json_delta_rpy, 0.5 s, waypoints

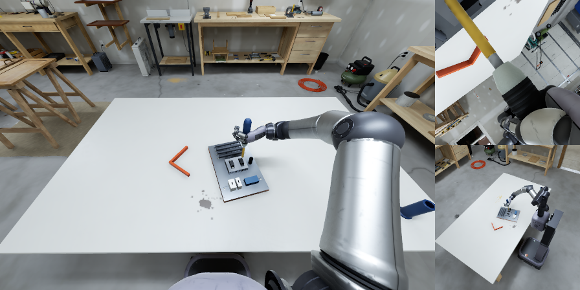R 586 -87 965, 70 70 -12, -71 67 -20, 0, tips 14 55 98, 18 60 105, 4 32 102, -10 44 100. Base. Head 0 50. Camera 129 -2 1407, 65 0 -76, 0 -100 0

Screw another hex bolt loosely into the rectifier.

{"arm": {"position": {"x": 7.0, "y": 4.8, "z": -9.5}, "rotation": {"roll": 2.1, "pitch": -0.7, "yaw": -0.3}, "thumb": {"thumb_x": 1.1, "thumb_y": 10.6, "thumb_z": -6.4}, "index": {"index_x": -0.5, "index_y": -6.4, "index_z": -1.8}, "middle": {"middle_x": 0.6, "middle_y": -3.4, "middle_z": -2.4}, "ring": {"ring_x": 0.0, "ring_y": 0.7, "ring_z": 0.5}}, "base": {"forward": 0.0, "left": -0.1, "turn_left": 0.0}}
